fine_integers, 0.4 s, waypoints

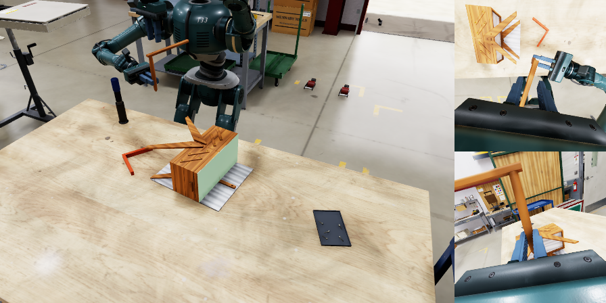R 453 20 324, 31 95 -5, 95 -31 -5, 12. L 438 39 490, 0 0 -100, -26 -97 0, 30. Base. Camera 1363 753 860, -72 -33 -61, -42 91 1
45262,2016,32405,-14956,-10323,-13738,1195,43831,3941,48992,31131,-4057,46,2993,0,0,0

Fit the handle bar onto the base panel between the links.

43835,3358,33716,-14022,-10770,-14015,28,43864,3962,48409,31192,-4069,26,2993,7,9,0
